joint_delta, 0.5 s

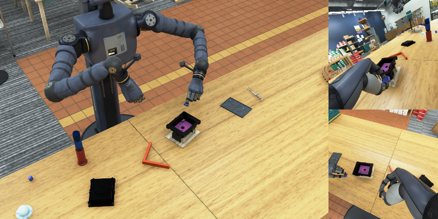R joints 84 39 -57 97 89 -94 68, 526 -108 309, -39 44 -81, 91 3 -42, 0, tips 17 41 119, 19 51 118, 6 44 71, -10 40 63, -21 39 57. L joints 28 64 -40 111 95 -31 -16, 508 183 105, 13 -48 -87, -73 55 -41, 4, tips 16 -33 124, 16 -58 126, 7 -45 64, -10 -43 57, -22 -42 52. Torso joints 629. Base. Camera 1673 -764 1415, -61 42 -67, 57 82 -1

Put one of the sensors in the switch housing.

R392489552399598549470524t499478505i496523507m500500503r500500503l500500502 L385430570581170638890497t500493498i501508497m500500500r500500500l501501500 T499
